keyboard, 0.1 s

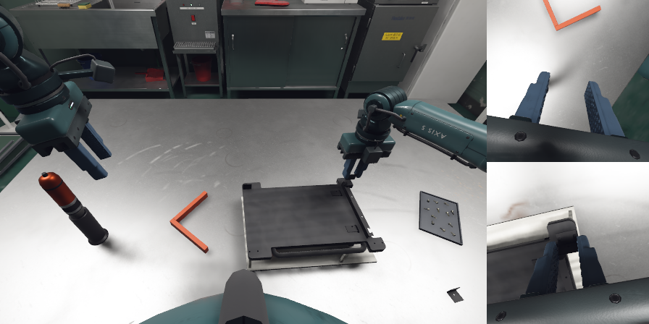R 293 457 433, 0 100 0, 100 0 7, 23. L -246 279 290, 16 99 5, 26 0 -96, 41. Base. Head 0 44. Camera 1327, 0 69 72, 100 0 0

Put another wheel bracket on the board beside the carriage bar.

R> f3 x3
